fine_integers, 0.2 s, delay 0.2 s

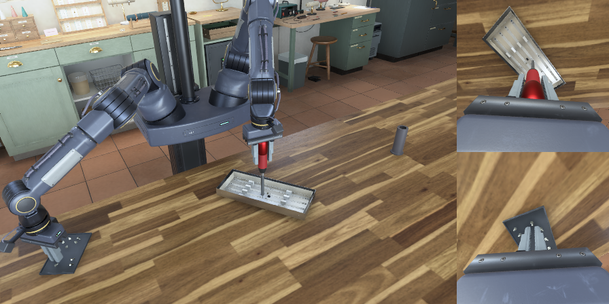R 432 -607 30, -4 4 -100, -68 -73 0, 8. L 496 33 168, -1 1 -100, -16 -99 0, 35. Base. Camera 1233 -435 742, -76 37 -53, 46 89 -6
43194,-60697,3047,-29013,11448,793,752,49585,3338,16813,-31260,2505,130,3499,0,0,0

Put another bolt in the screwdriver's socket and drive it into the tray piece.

43206,-60653,1939,-29014,11448,793,876,49604,3455,16748,-31264,2503,128,2503,2,-20,0
